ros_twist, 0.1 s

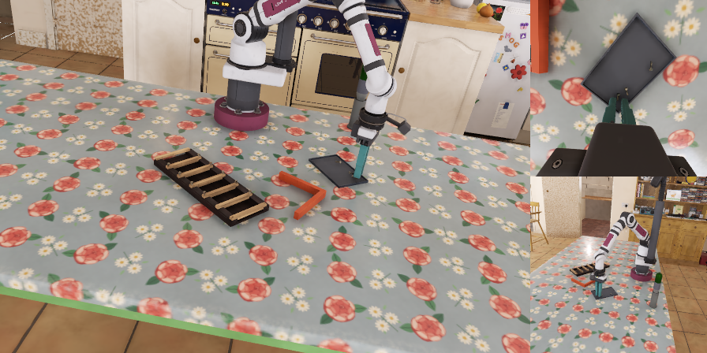R 256 360 25, 0 0 -100, -95 31 0, 9. Camera 1395 191 644, -86 -6 -51, -13 98 12

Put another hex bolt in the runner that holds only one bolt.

twist: {linear: {x: 0.000, y: 0.000, z: -0.010}, angular: {x: 0.00, y: 0.00, z: -0.09}}
gripper: {position: 0.010}
